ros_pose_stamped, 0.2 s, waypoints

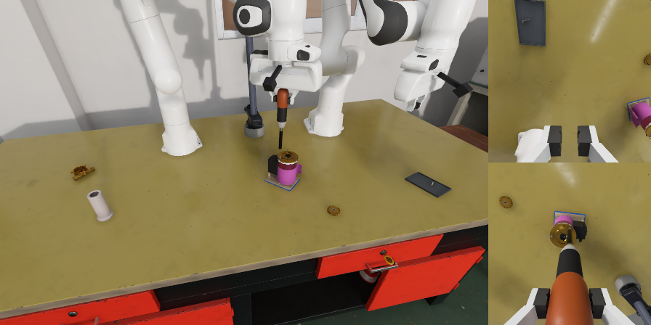R 422 -2 324, 0 0 -100, -64 -76 0, 35. L 497 373 291, 1 0 -100, 38 -92 0, 14. Camera 1067 -222 563, -82 12 -56, 18 98 -4
right_pose: {position: {x: 0.4216, y: -0.0020, z: 0.3243}, orientation: {x: 0.939, y: -0.343, z: -0.001, w: 0.001}}
right_gripper: {position: 0.0346}
left_pose: {position: {x: 0.4965, y: 0.3733, z: 0.2911}, orientation: {x: -0.981, y: -0.195, z: -0.003, w: 0.001}}
left_gripper: {position: 0.0141}

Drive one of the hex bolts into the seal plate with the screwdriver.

right_pose: {position: {x: 0.4179, y: 0.0017, z: 0.3116}, orientation: {x: 0.940, y: -0.341, z: 0.000, w: -0.001}}
right_gripper: {position: 0.0000}
left_pose: {position: {x: 0.4963, y: 0.3736, z: 0.2912}, orientation: {x: -0.981, y: -0.193, z: -0.001, w: -0.001}}
